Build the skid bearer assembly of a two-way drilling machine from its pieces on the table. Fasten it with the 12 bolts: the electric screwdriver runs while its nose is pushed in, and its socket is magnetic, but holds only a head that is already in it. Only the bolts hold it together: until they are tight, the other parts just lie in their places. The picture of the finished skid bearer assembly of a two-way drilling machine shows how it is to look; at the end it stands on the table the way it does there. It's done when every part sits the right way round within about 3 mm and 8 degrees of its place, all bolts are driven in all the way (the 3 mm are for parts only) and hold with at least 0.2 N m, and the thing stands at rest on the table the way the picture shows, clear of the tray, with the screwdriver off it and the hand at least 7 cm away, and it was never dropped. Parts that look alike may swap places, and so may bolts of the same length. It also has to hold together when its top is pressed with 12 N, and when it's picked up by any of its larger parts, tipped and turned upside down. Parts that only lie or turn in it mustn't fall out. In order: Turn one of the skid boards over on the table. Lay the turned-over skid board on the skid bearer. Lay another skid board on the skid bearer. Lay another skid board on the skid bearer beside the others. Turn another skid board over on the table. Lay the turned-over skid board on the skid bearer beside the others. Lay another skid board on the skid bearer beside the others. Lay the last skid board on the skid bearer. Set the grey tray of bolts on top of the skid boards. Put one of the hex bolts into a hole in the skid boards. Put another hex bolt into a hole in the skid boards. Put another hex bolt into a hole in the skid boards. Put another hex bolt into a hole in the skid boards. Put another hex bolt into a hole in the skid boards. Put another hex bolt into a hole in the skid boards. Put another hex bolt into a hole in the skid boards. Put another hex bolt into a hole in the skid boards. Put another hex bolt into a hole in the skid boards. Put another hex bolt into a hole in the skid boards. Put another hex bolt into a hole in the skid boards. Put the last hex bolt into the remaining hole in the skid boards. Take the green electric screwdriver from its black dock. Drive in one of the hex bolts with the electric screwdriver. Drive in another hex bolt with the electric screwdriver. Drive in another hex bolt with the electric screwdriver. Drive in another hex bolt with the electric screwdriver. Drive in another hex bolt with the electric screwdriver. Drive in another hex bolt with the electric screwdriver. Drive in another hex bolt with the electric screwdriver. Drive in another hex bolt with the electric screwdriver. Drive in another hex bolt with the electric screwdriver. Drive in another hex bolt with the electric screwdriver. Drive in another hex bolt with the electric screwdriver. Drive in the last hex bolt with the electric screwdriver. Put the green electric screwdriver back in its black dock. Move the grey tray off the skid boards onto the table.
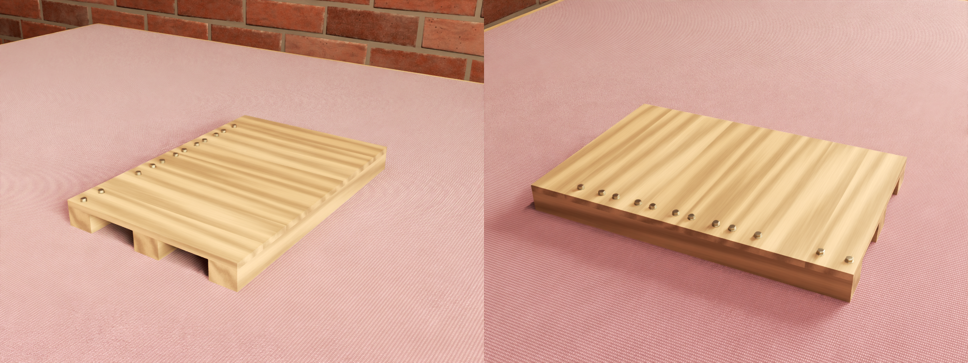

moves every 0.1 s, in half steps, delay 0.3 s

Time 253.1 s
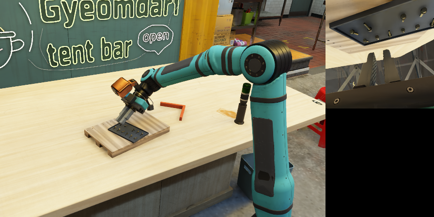C528 R465664518444558441573501431014

R501498498
hold
hold
hold
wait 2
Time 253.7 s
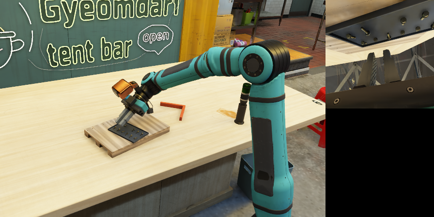C528 R465665517444557440573500431014

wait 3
R502498499
R502502499
R502510499
R502518499
R501522498
R501522498
R501518498
R500514500
